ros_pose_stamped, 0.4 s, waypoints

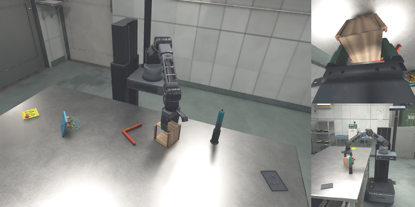R 349 -494 118, 0 -1 -100, -34 -94 1, 87. Base. Camera 579 -1441 872, -27 80 -54, 94 35 5
pose: {position: {x: 0.3490, y: -0.4942, z: 0.1178}, orientation: {x: 0.985, y: -0.175, z: 0.003, w: 0.004}}
gripper: {position: 0.0867}
base: {forward: 0.0000, left: 0.0000, turn_left: 0.000}

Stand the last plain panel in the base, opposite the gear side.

pose: {position: {x: 0.3490, y: -0.4941, z: 0.1180}, orientation: {x: 0.985, y: -0.175, z: 0.003, w: 0.004}}
gripper: {position: 0.0940}
base: {forward: -0.0004, left: 0.0000, turn_left: -0.001}
